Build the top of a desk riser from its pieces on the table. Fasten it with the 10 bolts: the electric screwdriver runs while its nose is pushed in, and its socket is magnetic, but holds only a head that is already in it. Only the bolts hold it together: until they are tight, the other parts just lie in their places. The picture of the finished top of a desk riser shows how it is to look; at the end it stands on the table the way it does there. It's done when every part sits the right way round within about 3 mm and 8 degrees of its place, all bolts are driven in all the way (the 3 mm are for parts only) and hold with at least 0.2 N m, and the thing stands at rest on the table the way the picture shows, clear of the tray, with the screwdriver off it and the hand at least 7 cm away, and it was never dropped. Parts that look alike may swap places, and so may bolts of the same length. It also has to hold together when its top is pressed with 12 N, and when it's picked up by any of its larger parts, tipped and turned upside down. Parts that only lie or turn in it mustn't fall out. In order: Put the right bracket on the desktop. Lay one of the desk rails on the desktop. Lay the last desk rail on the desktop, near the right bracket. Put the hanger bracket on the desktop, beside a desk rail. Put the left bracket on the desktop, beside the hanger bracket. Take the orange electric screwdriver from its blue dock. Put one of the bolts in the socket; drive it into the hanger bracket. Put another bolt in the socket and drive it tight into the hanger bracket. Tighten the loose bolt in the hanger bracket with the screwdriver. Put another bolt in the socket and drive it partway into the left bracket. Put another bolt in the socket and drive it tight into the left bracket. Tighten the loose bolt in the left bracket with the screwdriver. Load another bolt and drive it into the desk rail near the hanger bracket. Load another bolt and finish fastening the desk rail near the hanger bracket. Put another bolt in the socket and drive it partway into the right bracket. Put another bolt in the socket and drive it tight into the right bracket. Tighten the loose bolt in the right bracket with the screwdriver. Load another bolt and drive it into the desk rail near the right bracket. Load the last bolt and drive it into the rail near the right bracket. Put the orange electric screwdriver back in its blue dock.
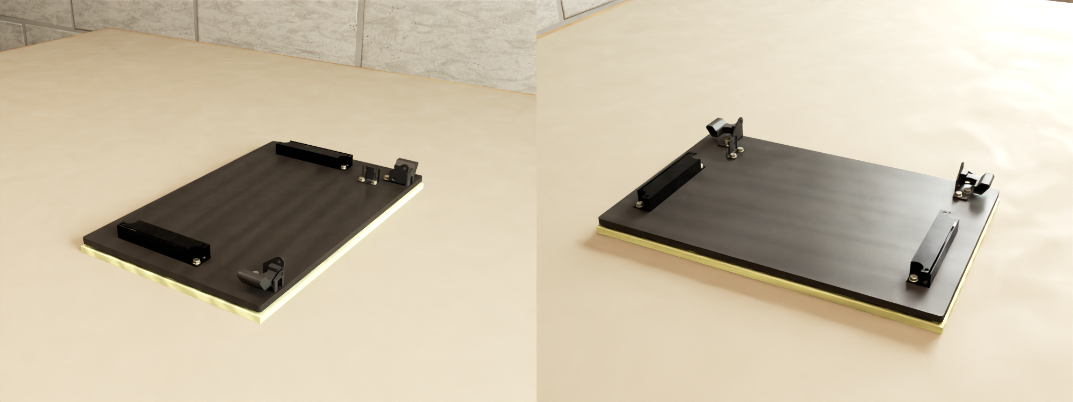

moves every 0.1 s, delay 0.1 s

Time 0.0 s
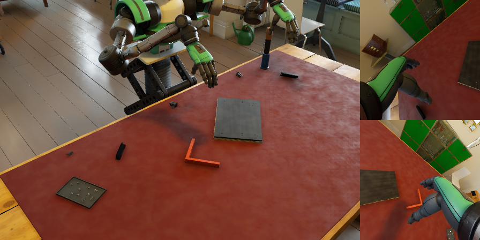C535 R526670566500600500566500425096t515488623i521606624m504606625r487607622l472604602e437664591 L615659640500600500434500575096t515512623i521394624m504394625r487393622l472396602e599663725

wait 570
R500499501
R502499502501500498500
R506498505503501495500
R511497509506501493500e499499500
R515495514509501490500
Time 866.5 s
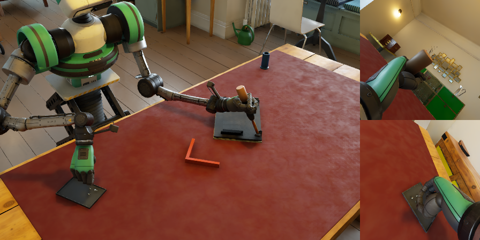C535 R427728483500600500504500400000t517540606i520550607m506545564r489542557l478541552e340684517 L571690546520482404411537475000t514451621i523457623m505454623r491467564l479464565e469714628

L499479500
L499487500
hold
L500498500
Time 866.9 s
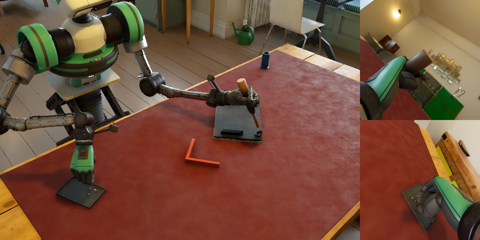C535 R427728483500600500504500400000t517540606i520550607m506545564r489542557l478541552e340684517 L571683546520482404410537475000t514451621i523457623m505454623r491467564l479464565e471714631

hold
L500498500501500499500
hold
hold
hold
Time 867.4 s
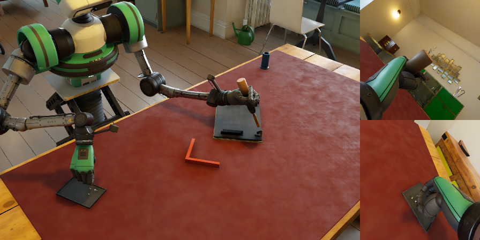C535 R427728483500600500504500400000t517540606i520550607m506545564r489542557l478541552e340684517 L571683545520482404411537475000t514451621i523457623m505454623r491467564l479464565e471714631

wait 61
Re500495497
Re499486492
R500499500e499479489
Re499476488
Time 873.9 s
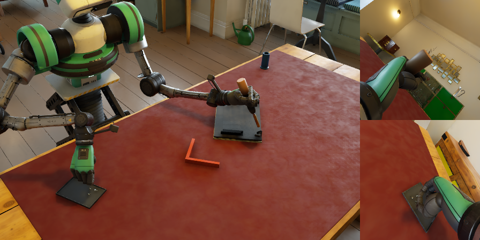C535 R427728483500600500504500400000t517540606i520550607m506545564r489542557l478541552e340680514 L571683545520482404411537475000t514451621i523457623m505454623r491467564l479464565e471714631

Re500475489
Re500476490
Re501477491
Re502478492
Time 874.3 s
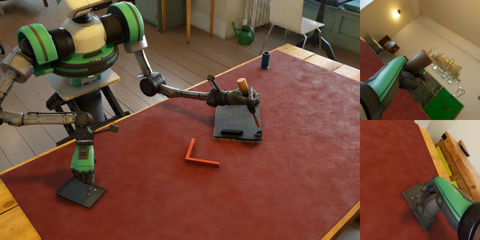C535 R427728483500600500504500400000t517540606i520550607m506545564r489542557l478541552e340670510 L571683545520482404411537475000t514451621i523457623m505454623r491467564l479464565e471714631

Re503479493
Re503479494
Re504479494
Re505479495
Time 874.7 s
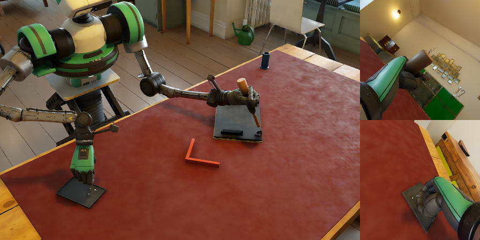C535 R427728483500600500504500400000t517540606i520550607m506545564r489542557l478541552e341663508 L571683545520482404411537475000t514451621i523457623m505454623r491467564l479464565e471714631

Re505479495
Re506478496
hold
Re502492499
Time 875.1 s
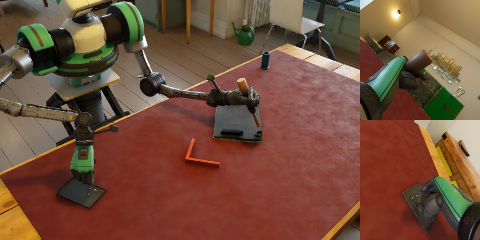C535 R427728483500600500504500400000t517540606i520550607m506545564r489542557l478541552e344654506 L571683545520482404411537475000t514451621i523457623m505454623r491467564l479464565e471714631

L499500501
hold
hold
hold
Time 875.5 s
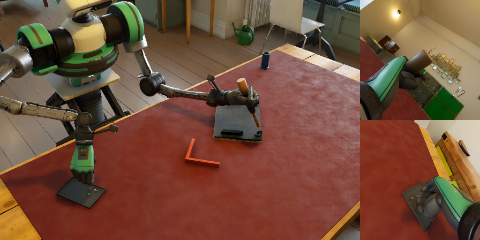C535 R427728483500600500504500400000t517540606i520550607m506545564r489542557l478541552e344652506 L571683546520482404411537475000t514451621i523457623m505454623r491467564l479464565e471714631

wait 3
R499499500500495500500t502512492i502491492m500500502r500500502l500500501
R499498499500490500500t501503497i500501497m500498504r500499504l501499504
R499498499499485500500t500495500i498509500m500499508r500498507l501498506
R499497499499482500500t500493501i498510501m500500504r500499506
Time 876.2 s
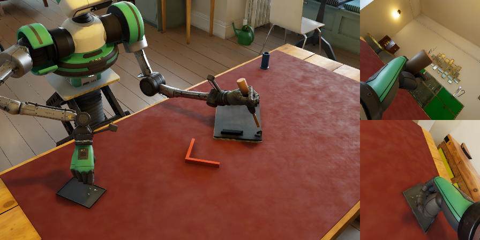C535 R427728483500600500511500401000t517541606i520550607m506544566r490542559l478541553e342652506 L571683546520482404411537475000t514451621i523457623m505454623r491467564l479464565e471714631

R498497499500481500500t500493502i499508502m500500503r500499505l500499504
R499497499500481499500t500496501m500500502
R499497499500481499500
R499497499500481499500m500500502
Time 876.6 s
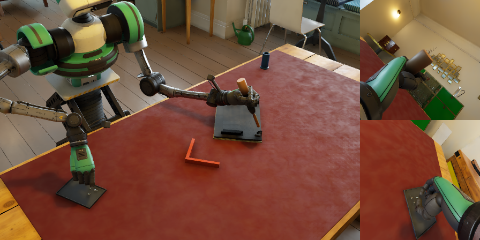C535 R427727482500600500536500407003t517534607i518560608m506543571r490540566l479539559e336652508 L571683546520482404411537475000t514451621i523457623m505454623r491467564l479464565e471714631

R499497498500481500500m500500502
R499497498500481500500
R499498499501481500500
R499499499501481500500
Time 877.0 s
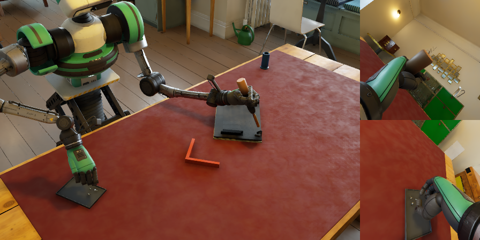C535 R427726482500600499561500421004t517533607i518561608m506543574r490540566l479539559e330651511 L571683546520482404411537475000t514451621i523457623m505454623r491467564l479464565e471714631

R499499499501481500500
R499498499500481500500
R499498499500480500500e497495501
R499499499501480501500
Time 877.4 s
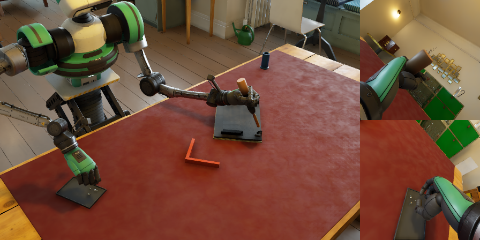C535 R426725481499600500580501440004t517533607i518561608m506543574r490540566l479539559e327650512 L571683546520482404411537475000t514451621i523457623m505454623r491467564l479464565e471714631

R500499499501481501500
R500499500501481501500
R499499500501481501500
R499500500501481501500
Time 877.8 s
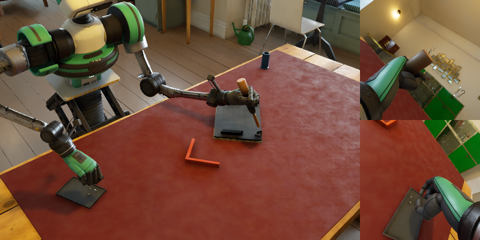C535 R426725481498600501593502465004t517533607i518561608m506543574r490540566l479539559e328649512 L571683546520482404411537475000t514451621i523457623m505454623r491467564l479464565e471715631

R500500499501480501500
R500500499501480501500
R500499500501481501500
R499500500502481501500
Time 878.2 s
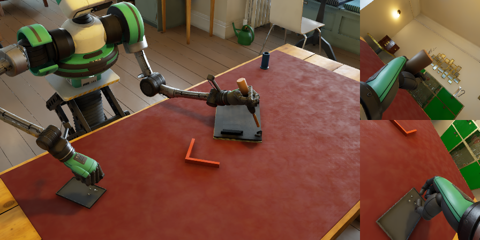C535 R426725480496600501600504492004t517533607i518561608m506543574r490540566l479539559e331649510 L571683546520482404411537475000t514451621i523457623m505454623r491467564l479464565e471715631

R499500499502480502500
R500500499501480502500
R500500499501481501500
R499500500501481501500
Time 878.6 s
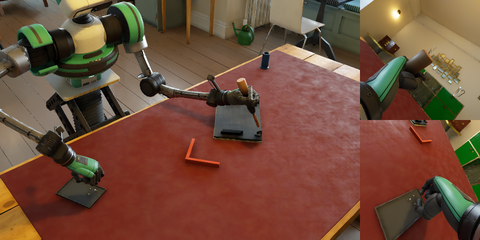C535 R426725480493600502598506520004t517533607i518561608m506543574r490540566l479539559e336651508 L571683546520482404411537475000t514451621i523457623m505454623r491467564l479464565e471715631

R500500500501481501500e517499494
R500500500501481502500
R500500500501481502500
R500500500501481502500
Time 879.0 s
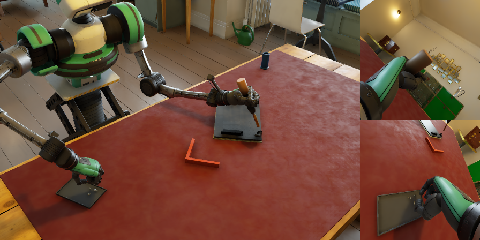C535 R426725480491600501589507546004t517533607i518561608m506543574r490540566l479539559e342651506 L571683546520482404411537475000t514451621i523457623m505454623r491467564l479464565e471714631

R500500500501481502500
R499501500501481502500
R500501500501481502500
R500500500501481502500
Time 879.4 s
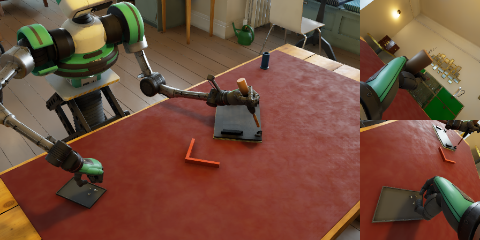C535 R426726480489599500572509569004t517533607i518561608m506543574r490540566l479539559e350653504 L571683546520482404411537475000t514451621i523457623m505454623r491467564l479464565e471714631

R500500500501481502500
R500501500501481502500e523499498
R500501500501481503500
R500500499501481502500
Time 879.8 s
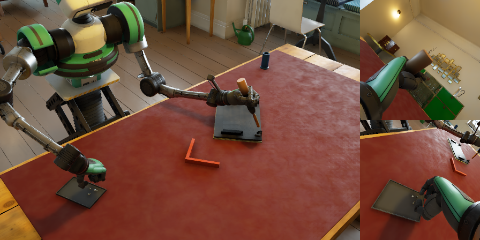C535 R426726480486599498550509586004t517533607i518561608m506543574r490540566l479539559e359653503 L571683546520482404411537475000t514451621i523457623m505454623r491467564l479464565e471714631

R499501500501481502500
R499500500501481502500
R500500500501481502500
R500500500501481502500
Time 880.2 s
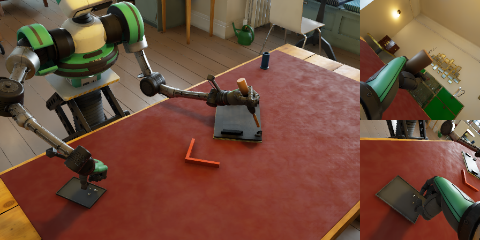C535 R426727479485599495525509597004t517533607i518561608m506543574r490540566l479539559e367654503 L571683546520482404411537475000t514451621i523457623m505454623r491467564l479464565e471714631

R500500500501481502500
R499500500501481502500
R499500501500481503500e517498503
R499501501500481503500
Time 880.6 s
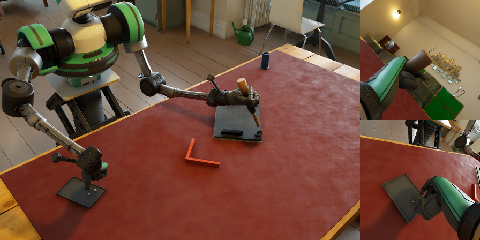C535 R426727479484598493497507600004t517533607i518561608m506543574r490540566l479539559e374655504 L571683546520482404411537475000t514451621i523457623m505454623r491467564l479464565e471714631

R500500500501481502500
R500501500501481502500
R500500499501481502500
R499500500501481502500
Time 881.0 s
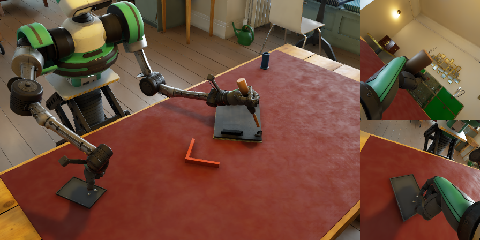C535 R426727479484598489469506595004t517533607i518561608m506543574r490540566l479539559e380655506 L571683546520482404411537475000t514451621i523457623m505454623r491467564l479464565e471714631

R499501501501481502500
R499500500501481502500e507495501
R500500500501481502500
R500500500501481502500
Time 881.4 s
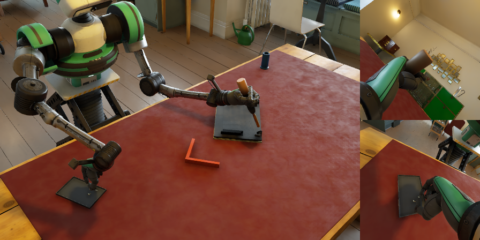C535 R425728478484598486444503583004t517533607i518561608m506543574r490540566l479539559e384654506 L571683546520482404411537475000t514451621i523457623m505454623r491467564l479464565e471714631

R499500500501484502500
R498500500500487501500
R499500500500492501500
hold
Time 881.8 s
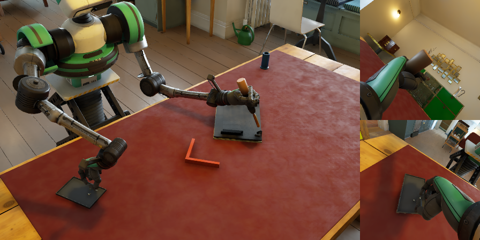C535 R425728478486598483426501567004t517533607i518561608m506543574r490540566l479539559e385653506 L571683546520482404411537475000t514451621i523457623m505454623r491467564l479464565e471714631

hold
hold
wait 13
R499504501500499500500
R499511501
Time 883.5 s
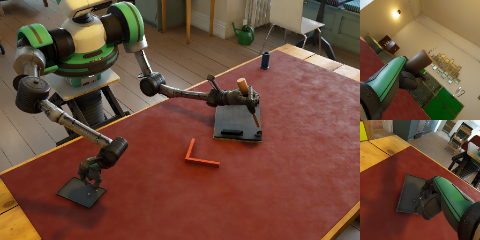C535 R425728478486598483424500565004t517533607i518561608m506543574r490540566l479539559e385653506 L571683546520482404411537475000t514451621i523457623m505454623r491467564l479464565e471714631

R499518500500498500500
R500522499
R500519500
R499513501
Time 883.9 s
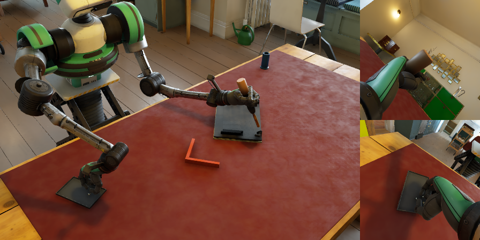C535 R425735478486598483423500564004t517533607i518561608m506543574r490540566l479539559e387657507 L571683546520482404411537475000t514451621i523457623m505454623r491467564l479464565e471714631

R500506501
hold
hold
hold
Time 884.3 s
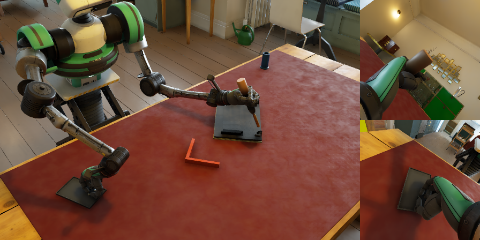C535 R425738478486598483423500564003t518534606i518561608m506543574r490540566l479539559e388659508 L571683546520482404411537475000t514451621i523457623m505454623r491467564l479464565e471714631

hold
hold
hold
Rt499499500i499500500
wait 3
Rt500499501
Rt500501501i500498500
Rt500504500i500495500
hold
Rt500503500i501495500
Ri500495500
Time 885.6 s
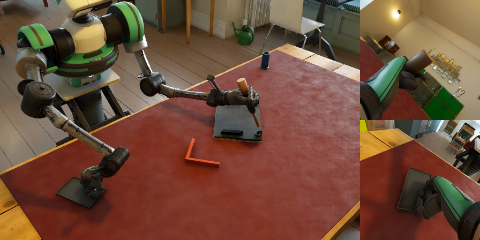C535 R426738478486598483423500564000t517536606i518557608m507543574r490540566l479539559e388659508 L571683546520482404411537475000t514451621i523457623m505454623r491467564l479464565e471714631

R499500500t500501500
Rt500502500i500497500
Rt500503500
Rt500503500
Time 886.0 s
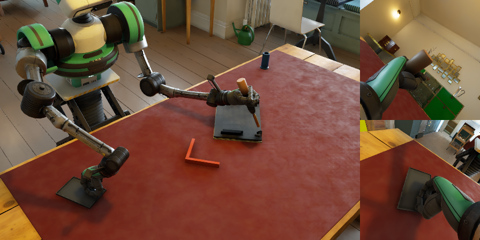C535 R425738478486598483423500564000t518538606i519552608m507543574r490540566l479539559e388659508 L571683546520482404411537475000t514451621i523457623m505454623r491467564l479464565e471714631

Rt500499500
Rt500500499i500498499m500500499r500500498l500500499
Rm500500498l500501498
Rt500501500m500500497r500500497
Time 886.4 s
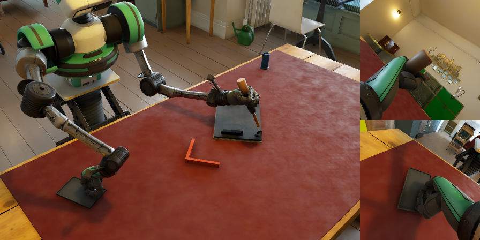C535 R425738478486598483423500564000t517539606i519552608m507543574r490540566l479539559e388659508 L571683546520482404411537475000t514451621i523457623m505454623r491467564l479464565e471714631

R500495500r500501498l500501498e499493499
R500489500500501499500
R500489500500507500500m500500499
R500494500500512500500
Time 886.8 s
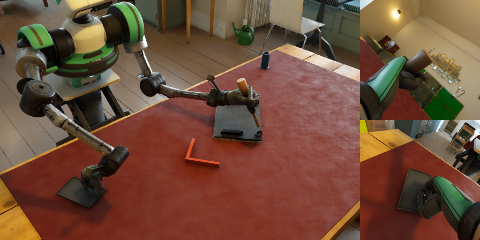C535 R425736478486598483423501564000t517538606i519552608m507543571r490541563l478540557e387657507 L571683546520482404411537475000t514451621i523457623m505454623r491467564l479464565e471715631

R500499500500516500500
R500500499500518500500
R500500499500519500500
R500500500500519500500t500502499
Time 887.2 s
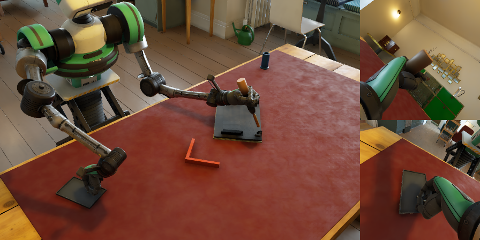C535 R426735478483598486439500579000t517539606i519552608m507543570r490541563l478540556e388658508 L571683546520482404411537475000t514451621i523457623m505454623r491467564l479464565e471715631

R500499500500518500500r500500499
R499499499500518500500
R499499499499519500500
R500499499499519500500
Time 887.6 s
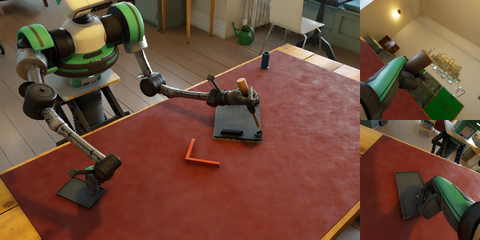C535 R426735478480598492462500592000t517539606i519552608m507543570r490541562l478540556e388661508 L571683546520482404411537475000t514451621i523457623m505454623r491467564l479464565e471715631

R500499499500518499500e498500500
R500500499500518499500
R500499500500519500500
R499500500500519500500
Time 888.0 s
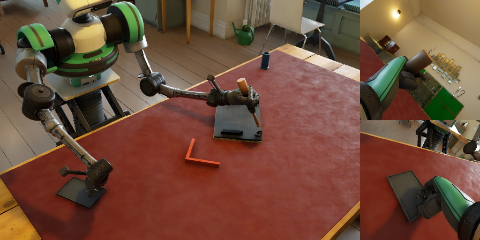C535 R426735478478598497488501599000t517539606i519552608m507543570r490541562l478540556e387661508 L571683546520482404411537475000t514451621i523457623m505454623r491467564l479464565e471714631

R499499499500518499500
R499499499500518499500
R499499500500518500500
R500499499500519500500
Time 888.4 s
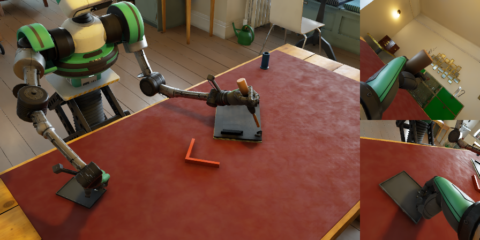C535 R426735478478598503515501599000t517539606i519552608m507543570r490541562l478540556e382662507 L571683546520482404411537475000t514451621i523457623m505454623r491467564l479464565e471714631

R499499499500519500500
R499499499500519499500e481496495
R499499499500518499500
R499499499500518500500
